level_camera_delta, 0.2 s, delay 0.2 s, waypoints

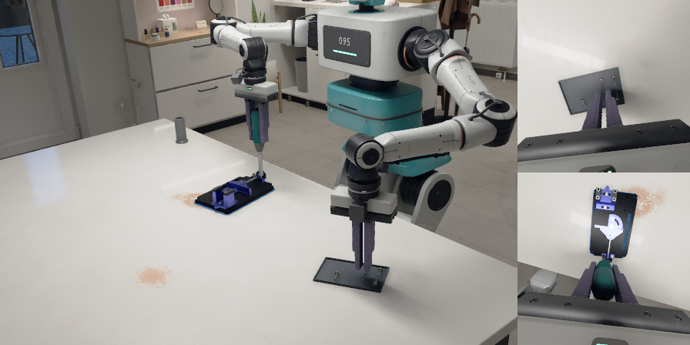R -34 545 1582, 0 100 0, -73 0 69, 35. L 184 664 1053, 0 100 0, 89 -1 -46, 9. Base. Camera 703, -2 38 92, 100 6 0

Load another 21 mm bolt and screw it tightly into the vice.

R500502500501500500490 L500500500500501501501 B500500500
